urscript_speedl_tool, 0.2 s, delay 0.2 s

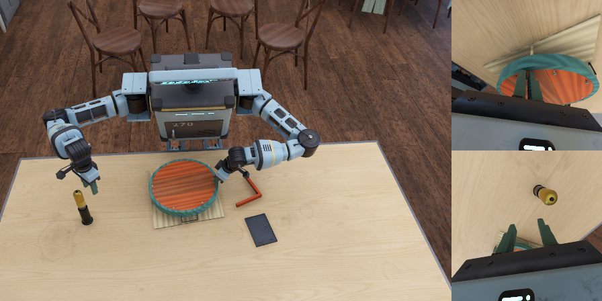R -492 1248 1008, 0 100 1, -77 -1 64, 44. L -5 1400 1189, -40 90 18, -46 -3 -89, 6. Base. Camera 1495, 2 71 70, 100 -3 0

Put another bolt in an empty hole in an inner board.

speedl(in_tool([0.000, 0.000, 0.000, 0.00, 0.00, 0.00]), a=5) # right
rq_move(152) # right
speedl(in_tool([0.007, 0.007, -0.003, 0.00, 0.00, 0.00]), a=5) # left
rq_move(255) # left
set_base([0.000, 0.000, 0.00])
